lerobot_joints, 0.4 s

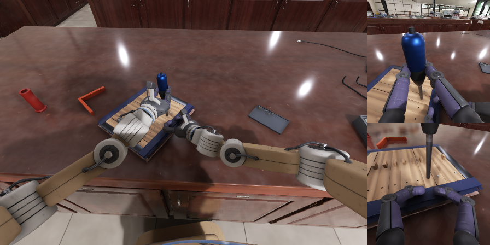R joints 44 20 -80 86 15 -36 142, 545 -23 33, 80 44 -40, 47 -88 -1, 13, tips 0 -15 130, 0 15 131. L joints 41 10 -62 91 16 -36 128, 574 -26 165, 86 -48 -19, -47 -88 7, 13, tips 0 -9 150, 0 -40 157. Torso joints 440. Base. Head -8 50. Camera 102 -11 545, 63 -9 -77, -14 -99 0
{"right_j1.pos": 43.8, "right_j2.pos": 19.6, "right_j3.pos": -80.1, "right_j4.pos": 86.1, "right_j5.pos": 15.2, "right_j6.pos": -36.0, "right_j7.pos": 142.3, "right_grip.pos": 11, "right_thumb_x.pos": 0.0, "right_thumb_y.pos": -15.1, "right_thumb_z.pos": 129.9, "right_index_x.pos": 0.0, "right_index_y.pos": 15.0, "right_index_z.pos": 130.6, "left_j1.pos": 40.6, "left_j2.pos": 10.0, "left_j3.pos": -62.3, "left_j4.pos": 90.8, "left_j5.pos": 15.9, "left_j6.pos": -36.4, "left_j7.pos": 127.5, "left_grip.pos": 11, "left_thumb_x.pos": 0.0, "left_thumb_y.pos": -9.5, "left_thumb_z.pos": 149.8, "left_index_x.pos": 0.0, "left_index_y.pos": -39.5, "left_index_z.pos": 156.7, "t1.pos": 440.2, "forward.pos": 0.0, "left.pos": 0.0, "turn_left.pos": 0.0, "pan.pos": -7.9, "tilt.pos": 50.1}

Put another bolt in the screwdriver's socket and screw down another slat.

{"right_j1.pos": 43.8, "right_j2.pos": 19.6, "right_j3.pos": -80.1, "right_j4.pos": 86.1, "right_j5.pos": 15.1, "right_j6.pos": -36.0, "right_j7.pos": 142.3, "right_grip.pos": 11, "right_thumb_x.pos": 0.0, "right_thumb_y.pos": -15.4, "right_thumb_z.pos": 130.0, "right_index_x.pos": 0.0, "right_index_y.pos": 15.1, "right_index_z.pos": 130.6, "left_j1.pos": 40.3, "left_j2.pos": 10.0, "left_j3.pos": -62.4, "left_j4.pos": 90.4, "left_j5.pos": 15.8, "left_j6.pos": -36.1, "left_j7.pos": 127.8, "left_grip.pos": 0, "left_thumb_x.pos": 3.0, "left_thumb_y.pos": -57.8, "left_thumb_z.pos": 108.3, "left_index_x.pos": -3.0, "left_index_y.pos": 26.4, "left_index_z.pos": 138.7, "t1.pos": 440.0, "forward.pos": 0.0, "left.pos": -0.1, "turn_left.pos": 0.0, "pan.pos": -7.8, "tilt.pos": 50.1}
